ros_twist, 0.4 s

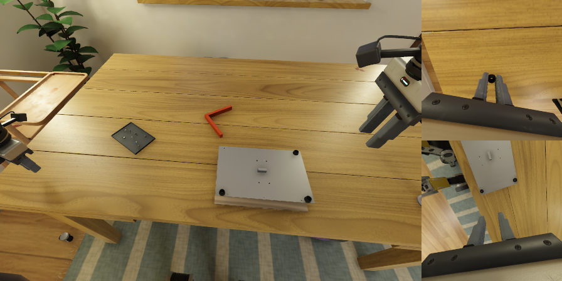R 370 -269 285, 0 0 -100, 100 -8 0, 27. L 362 588 52, 0 1 -100, -26 -97 -1, 16. Base. Head 5 50. Camera 117 7 535, 64 6 -77, 10 -100 0

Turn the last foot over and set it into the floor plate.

right_twist: {linear: {x: 0.000, y: 0.000, z: 0.004}, angular: {x: 0.00, y: 0.00, z: 0.00}}
right_gripper: {position: 0.027}
left_twist: {linear: {x: 0.000, y: -0.001, z: 0.005}, angular: {x: 0.00, y: 0.00, z: 0.00}}
left_gripper: {position: 0.000}
cmd_vel: {linear: {x: 0.000, y: 0.000}, angular: {z: 0.000}}
head: {pan: 0.00, tilt: 0.00}
